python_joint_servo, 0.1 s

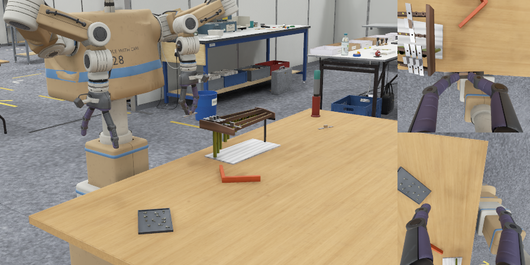R joints 124 45 -130 125 -67 16 -17, 303 -317 215, -10 0 -100, -100 -1 10, 126, tips 0 -74 146, 0 74 147. L joints 111 11 -106 122 -69 11 -64, 290 115 214, 0 0 -100, 10 -100 0, 13, tips 0 15 145, 0 -15 146. Torso joints 537. Base. Camera 1494 -1252 640, -62 73 -27, 77 64 -3
right.servo_j([2.166, 0.788, -2.262, 2.174, -1.167, 0.276, -0.296])
right.gripper.move(0.126)
right.move_thumb(0.000, -0.074, 0.146)
right.move_index(0.000, 0.074, 0.147)
left.servo_j([1.936, 0.191, -1.849, 2.125, -1.212, 0.184, -1.122])
left.gripper.move(0.013)
left.move_thumb(0.000, 0.015, 0.145)
left.move_index(0.000, -0.015, 0.146)
torso.move(0.537)
base.move(0.000, 0.000, 0.000)

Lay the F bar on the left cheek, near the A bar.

right.servo_j([2.167, 0.790, -2.263, 2.176, -1.167, 0.275, -0.297])
right.move_thumb(0.000, -0.074, 0.147)
left.servo_j([1.936, 0.189, -1.849, 2.125, -1.212, 0.184, -1.120])
left.gripper.move(0.000)
left.move_thumb(0.000, 0.006, 0.141)
left.move_index(0.000, -0.002, 0.141)
base.move(-0.001, 0.041, 0.000)
